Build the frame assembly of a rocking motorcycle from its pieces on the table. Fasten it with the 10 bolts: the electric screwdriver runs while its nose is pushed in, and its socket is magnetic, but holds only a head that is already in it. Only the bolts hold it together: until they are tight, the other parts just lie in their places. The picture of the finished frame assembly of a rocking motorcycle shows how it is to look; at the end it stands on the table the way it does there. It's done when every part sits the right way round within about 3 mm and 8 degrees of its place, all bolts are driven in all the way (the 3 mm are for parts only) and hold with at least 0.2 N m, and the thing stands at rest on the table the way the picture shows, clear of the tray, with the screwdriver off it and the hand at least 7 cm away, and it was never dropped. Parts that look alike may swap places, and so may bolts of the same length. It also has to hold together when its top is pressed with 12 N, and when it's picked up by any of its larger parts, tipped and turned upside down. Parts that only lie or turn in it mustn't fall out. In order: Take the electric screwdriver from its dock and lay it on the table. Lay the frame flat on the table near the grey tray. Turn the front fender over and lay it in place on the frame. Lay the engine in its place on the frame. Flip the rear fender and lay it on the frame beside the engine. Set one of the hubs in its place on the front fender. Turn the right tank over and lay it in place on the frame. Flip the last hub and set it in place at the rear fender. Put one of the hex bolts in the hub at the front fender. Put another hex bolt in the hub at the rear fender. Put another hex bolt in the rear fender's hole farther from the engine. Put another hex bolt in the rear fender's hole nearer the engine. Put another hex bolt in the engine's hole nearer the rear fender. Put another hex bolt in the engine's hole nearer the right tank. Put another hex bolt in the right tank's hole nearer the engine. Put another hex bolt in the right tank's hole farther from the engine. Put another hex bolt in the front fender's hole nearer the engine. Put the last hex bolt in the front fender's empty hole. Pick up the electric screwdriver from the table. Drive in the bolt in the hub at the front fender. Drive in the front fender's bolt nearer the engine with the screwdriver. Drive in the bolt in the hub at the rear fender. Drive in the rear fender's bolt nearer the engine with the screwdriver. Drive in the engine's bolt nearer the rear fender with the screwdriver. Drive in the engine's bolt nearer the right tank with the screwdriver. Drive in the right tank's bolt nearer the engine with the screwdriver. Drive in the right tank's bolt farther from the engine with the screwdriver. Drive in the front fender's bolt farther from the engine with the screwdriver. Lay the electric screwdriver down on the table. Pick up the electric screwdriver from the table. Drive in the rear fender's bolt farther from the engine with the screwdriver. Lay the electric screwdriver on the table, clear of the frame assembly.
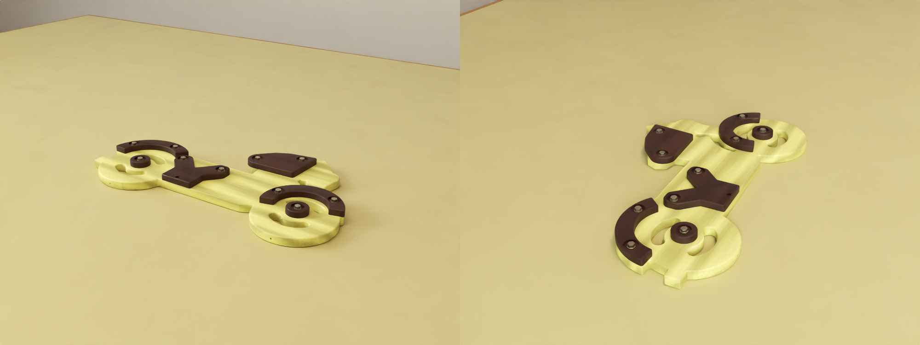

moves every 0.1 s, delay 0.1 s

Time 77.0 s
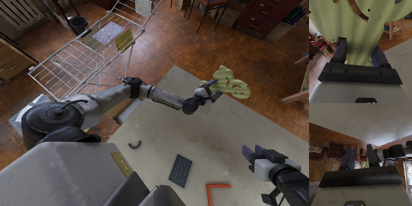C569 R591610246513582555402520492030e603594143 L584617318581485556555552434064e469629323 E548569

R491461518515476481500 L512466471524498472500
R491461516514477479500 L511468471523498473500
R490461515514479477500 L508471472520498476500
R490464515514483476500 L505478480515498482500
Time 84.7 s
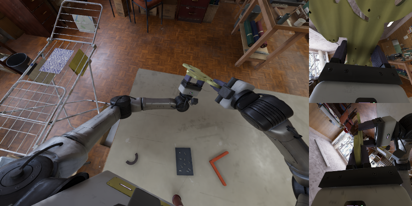C567 R555591314467546582474579445009e627599226 L545599335528423558592538507064e453628295 E518567

E338488
E350489
E369491
E395492
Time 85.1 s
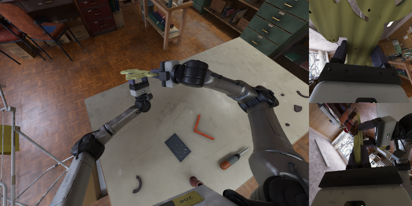C564 R492592329422546542515579441009e604599308 L471600339484423562567538564064e426628249 E478564

E426495
E458497
hold
hold
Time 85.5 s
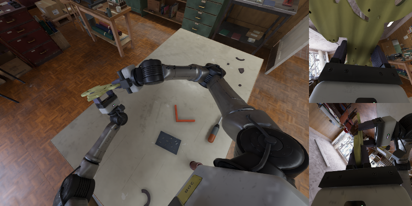C562 R457592319412546510536579451009e569600341 L434601320462423552538538584064e425629220 E456562

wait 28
L500500500500500500514
L500500500500500500510
hold
hold
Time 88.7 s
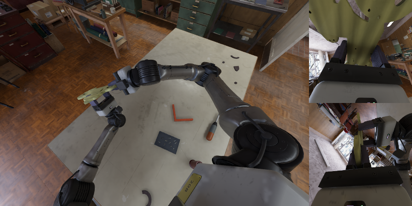C562 R455592318412546508537579452009e567600342 L432601319461423551536538585064e426629218 E455562

hold
hold
L501502499
L503505497
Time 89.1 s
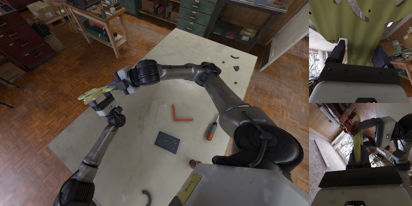C562 R455592318412547508538579452009e566600342 L432601319461423551536538585074e426629218 E455562

L506511493
L509517489e501506493
L511522486
L511523484
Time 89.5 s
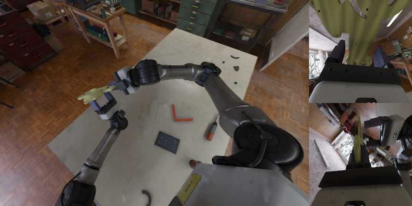C562 R455592318412547508538579452009e566600342 L436607314461423551536538585074e427632215 E455562

L510520486
L507514491
L504507496
hold
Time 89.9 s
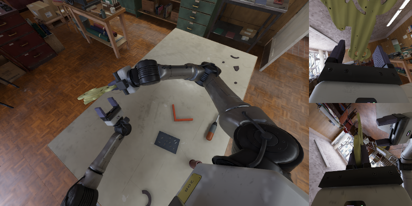C562 R455592318412547508538579452009e566600342 L439614310461423551536538585074e428635212 E455562

R503501501500501500500
R508503504500502499500
R519506509500505498500
R531510514500508496500
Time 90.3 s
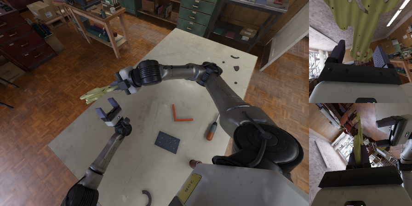C562 R458593319413548510538579451009e568599342 L439614310461423551536538585074e428635212 E455562

R540512517499510495500
R544513519499511494500
R546514519500512494500
R548515520500512494500
